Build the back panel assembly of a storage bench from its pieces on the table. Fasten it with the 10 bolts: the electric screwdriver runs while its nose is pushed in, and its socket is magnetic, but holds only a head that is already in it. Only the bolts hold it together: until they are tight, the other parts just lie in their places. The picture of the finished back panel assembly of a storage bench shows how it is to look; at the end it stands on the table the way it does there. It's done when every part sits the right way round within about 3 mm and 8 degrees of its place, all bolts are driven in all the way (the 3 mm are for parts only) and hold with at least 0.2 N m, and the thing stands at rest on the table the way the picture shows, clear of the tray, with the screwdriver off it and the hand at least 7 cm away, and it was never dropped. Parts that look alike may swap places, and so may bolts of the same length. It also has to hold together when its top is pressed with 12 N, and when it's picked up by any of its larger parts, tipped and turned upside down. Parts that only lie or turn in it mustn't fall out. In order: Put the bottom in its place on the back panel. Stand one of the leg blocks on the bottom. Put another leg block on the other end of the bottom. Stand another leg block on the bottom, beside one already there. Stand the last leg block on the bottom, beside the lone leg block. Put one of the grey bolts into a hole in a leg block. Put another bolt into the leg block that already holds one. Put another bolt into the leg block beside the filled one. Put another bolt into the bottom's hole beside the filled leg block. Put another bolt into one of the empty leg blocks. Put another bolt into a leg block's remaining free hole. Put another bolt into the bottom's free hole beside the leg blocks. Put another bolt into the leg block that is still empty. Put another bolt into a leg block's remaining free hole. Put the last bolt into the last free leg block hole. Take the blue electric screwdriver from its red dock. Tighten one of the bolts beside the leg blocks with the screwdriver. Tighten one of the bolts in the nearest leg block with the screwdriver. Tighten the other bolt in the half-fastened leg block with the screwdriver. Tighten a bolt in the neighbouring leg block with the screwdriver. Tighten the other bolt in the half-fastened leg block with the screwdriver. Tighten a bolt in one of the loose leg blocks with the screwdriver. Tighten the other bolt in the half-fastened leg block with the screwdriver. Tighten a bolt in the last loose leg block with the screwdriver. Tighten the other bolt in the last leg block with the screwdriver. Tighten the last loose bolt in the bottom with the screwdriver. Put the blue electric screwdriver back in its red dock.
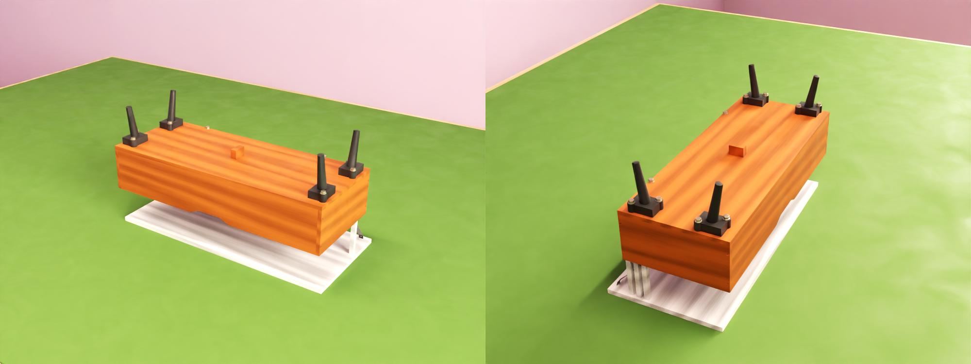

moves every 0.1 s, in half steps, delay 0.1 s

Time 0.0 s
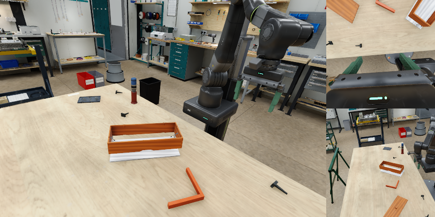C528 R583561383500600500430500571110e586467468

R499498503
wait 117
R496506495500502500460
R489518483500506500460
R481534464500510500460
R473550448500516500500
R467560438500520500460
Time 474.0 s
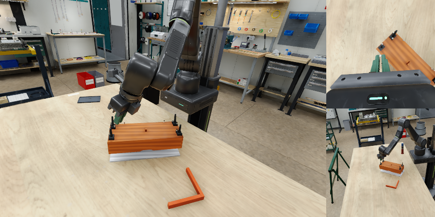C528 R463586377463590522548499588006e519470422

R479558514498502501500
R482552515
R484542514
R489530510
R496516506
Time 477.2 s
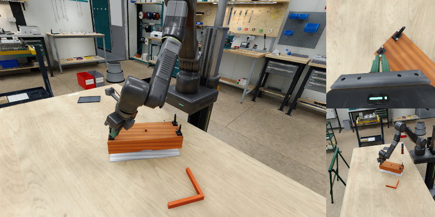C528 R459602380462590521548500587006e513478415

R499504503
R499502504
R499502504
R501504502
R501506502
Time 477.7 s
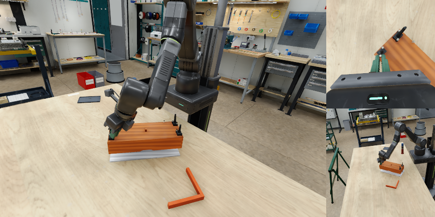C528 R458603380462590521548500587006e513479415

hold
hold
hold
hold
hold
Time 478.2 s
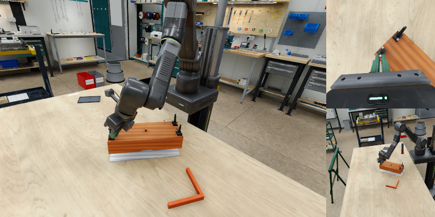C528 R458603380462590521548500587006e513479415

hold
hold
hold
hold
hold
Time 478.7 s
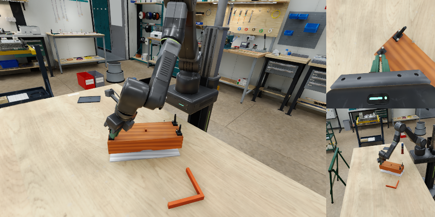C528 R458603380462590521548500587006e513479415

hold
hold
hold
hold
hold
hold
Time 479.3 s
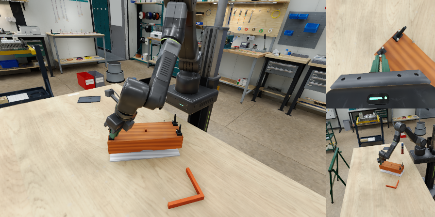C528 R458603380462590521548500587006e513479415

hold
hold
hold
hold
hold
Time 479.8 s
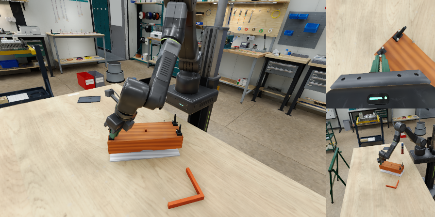C528 R458603380462590521548500587006e513479415

hold
hold
R501504504
R501502504
R503502503
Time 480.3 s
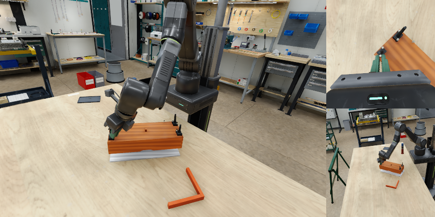C528 R458603380462590521548500587006e513479415

hold
R503502503
R503500503
R501500504
R501502502
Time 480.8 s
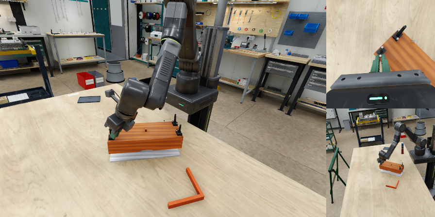C528 R459603380462590521548500587006e513479415

hold
R498502501
hold
hold
hold
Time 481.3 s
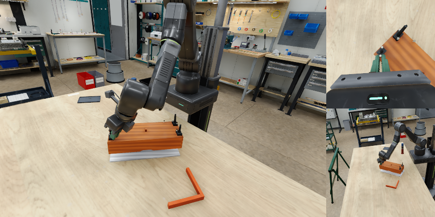C528 R458604380462590521548500587006e513479414

hold
hold
hold
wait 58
R501502502
hold
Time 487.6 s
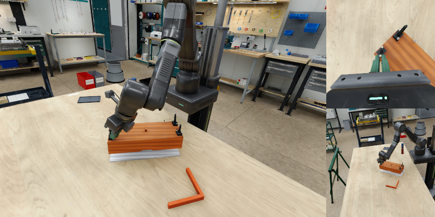C528 R458604380462590521548500587006e513480414

R499500503500500500514
R499498503500500500504
hold
R506484500
R514460497497500499500
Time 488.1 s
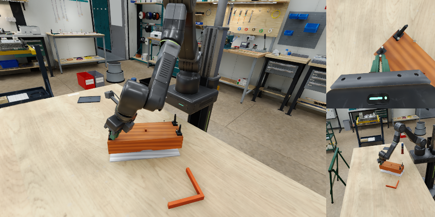C528 R458604380462590521548499587006e512480414

R515436499491504493500
R508420504480510486500
R495424521471518479500
R481438547466526472500
R469468568469532469506
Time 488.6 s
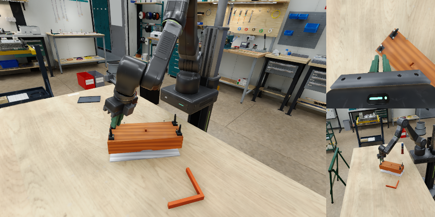C528 R460587382476597509557507582010e513464432

R466502582476532468500
R465522585479534471500
R462524584478536474500
R463524586477538477496
R462522588477540478500
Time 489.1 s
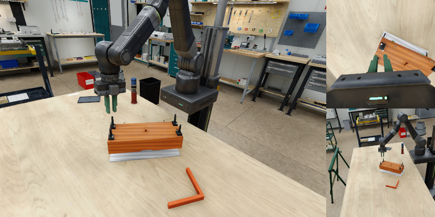C528 R451588401500600490580506560016e502461443

R460524589477542483500
R457526588476544485507
R457526588474544488500
R455526588473546491500
R455526587475548494500
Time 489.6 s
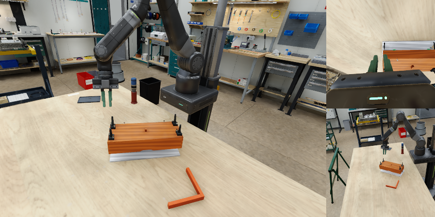C528 R439595425507593465597501523013e485463459

R452524585478548497500
R450524584478548499500
R448524585479548501500
R448522587480550503500
R450522590481550505500
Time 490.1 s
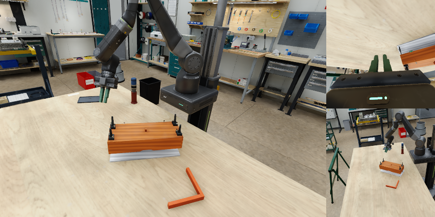C528 R423603451486582445596498473013e469469483

R450524592484548508500
R448524591488548509500
R449524589490548508500
R448522591490546508500
R449522595491546510500
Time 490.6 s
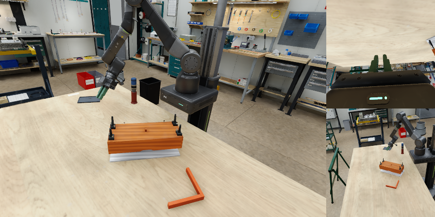C528 R408610476455573448574497433013e461478503

R451524599495544510500
R452524598497544510500
R452524596497542510500
R452526596499542509500
R452524596501540508500
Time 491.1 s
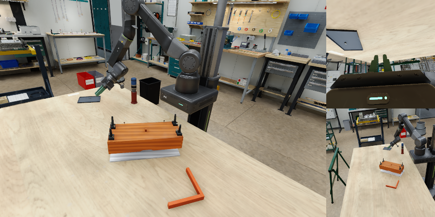C528 R394617503432566468541498409013e457488520

R456526590501538508500
R460532583502534506500
R472538563501528504500
R484536538501520502500
R493524517500512500500
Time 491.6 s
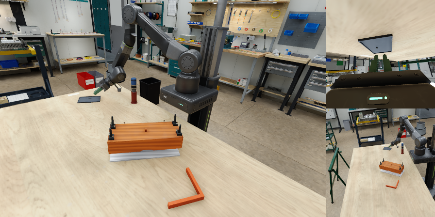C528 R384625524423563490513500401013e454497529

hold
R502500499
hold
hold
hold
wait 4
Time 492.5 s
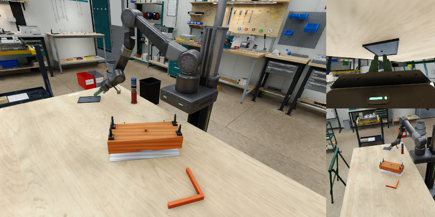C528 R383629526422563494508500400013e453501530

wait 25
R492500496
R472504493500504500500
R461510493
R466518493500504500500
R477520496
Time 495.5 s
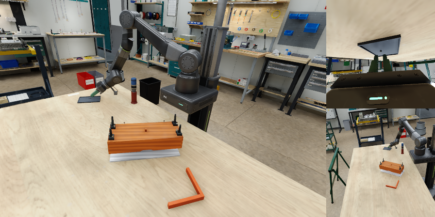C528 R376631525422563496505500400013e450504527

R489512498
R497506499
R501504497
R501504497
R502504499
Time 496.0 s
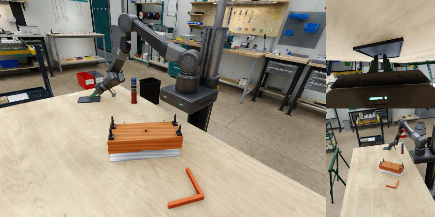C528 R374634524422563496505500400013e448507527

R502502499
hold
hold
R502500499500500500487
hold
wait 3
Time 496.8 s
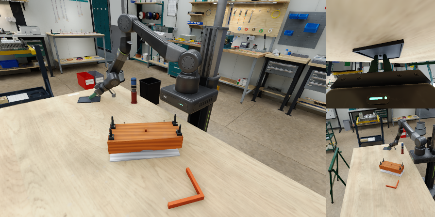C528 R374635524422563496505500400006e448508527

hold
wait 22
R504496499
R512478491500498500500
R523456481497494499500
R545446460494488496500
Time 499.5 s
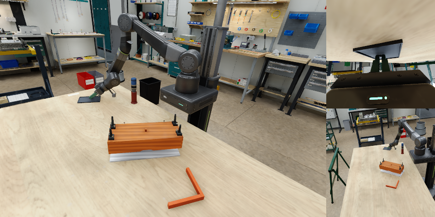C528 R375632523422563495506500400006e450503526

R565448445492482495500
R572452436491478493500
R574454433491476493500
R577456432490474491500
R582458428490474489500
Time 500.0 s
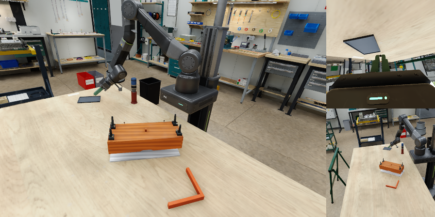C528 R391619509428566479521492403006e456489521

R582462426491474488500
R581464424493472488500
R584468425493470486500
R586468426494468483500
R586468426496468482500
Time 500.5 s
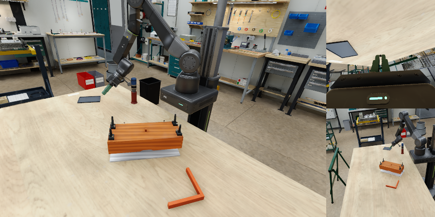C528 R413609490444571457544482412006e465475511

R585468424498466484500
R586470426500464483500
R586472426502462482500
R587474428505460483500
R587474430507458485500
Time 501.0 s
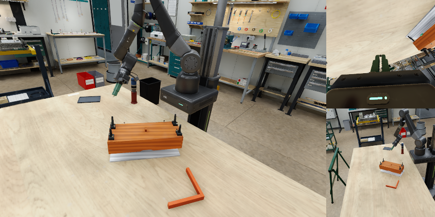C528 R436601470472577443566472430006e475464497

R588474432510456486500
R588472432512454487500
R586472433515452488500
R586470433516450490500
R585470435519448493500
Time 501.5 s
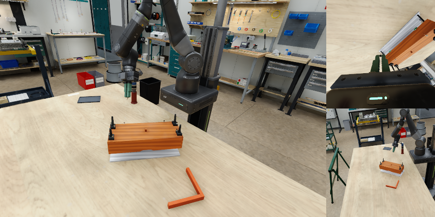C528 R462593449509585448587468463006e492454476

R584472438520446497500
R583472440522444501500
R580472444521444505500
R580470444522444509500
R579470442521442511500
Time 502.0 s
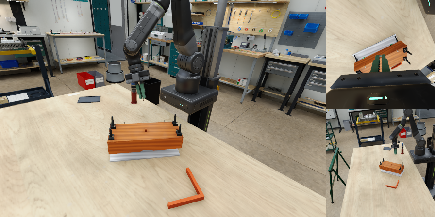C528 R484586433528593478596472505006e513449463

R576472441521444516500
R574472441519446518500
R574476439519446523500
R573486437518448525500
R571500438518450527500
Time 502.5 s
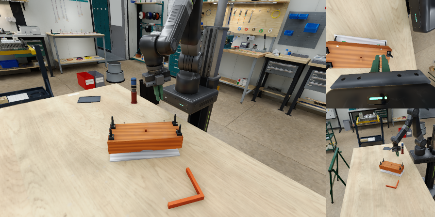C528 R505579416513599510585484550006e532448456

R569512439522454530500
R566528440520458533500
R562538442519460534500
R559542445517462534500
R554544451512466534500
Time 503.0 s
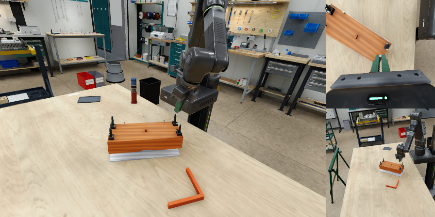C528 R522584401479594526564493577006e546455439

R535548466505476526500
R511550483502484516500
R495544498
R489534506
R489520506
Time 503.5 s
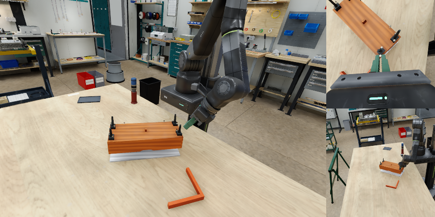C528 R530597393454585525548500588006e559467423

R495510504
R499504503
R501504502
R501506502
R501506502
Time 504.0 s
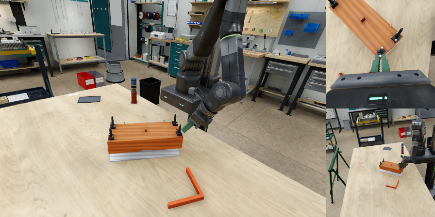C528 R528600393455585525548500588006e559470421

hold
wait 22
R499500503
R495502504
R491506503
R492506503
